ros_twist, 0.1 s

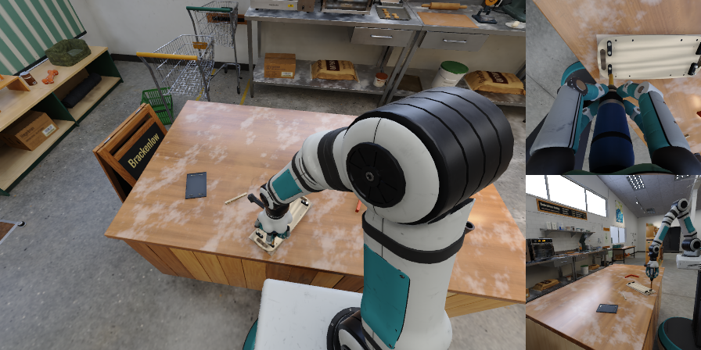R 364 209 155, 5 -2 -100, 7 -100 2, 27, tips 0 -26 146, 21 -7 146, 11 15 145, -12 16 146, -23 -8 146. Base. Camera 16 199 900, 62 9 -78, 15 -99 0

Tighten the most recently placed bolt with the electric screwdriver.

twist: {linear: {x: 0.000, y: 0.000, z: 0.000}, angular: {x: 0.00, y: 0.00, z: 0.00}}
gripper: {position: 0.012}
thumb: {thumb_x: 0.000, thumb_y: 0.000, thumb_z: 0.000}
index: {index_x: 0.000, index_y: 0.000, index_z: 0.000}
middle: {middle_x: 0.000, middle_y: 0.000, middle_z: 0.000}
ring: {ring_x: 0.000, ring_y: 0.000, ring_z: 0.000}
little: {little_x: 0.000, little_y: 0.000, little_z: 0.000}
cmd_vel: {linear: {x: 0.000, y: 0.000}, angular: {z: 0.00}}
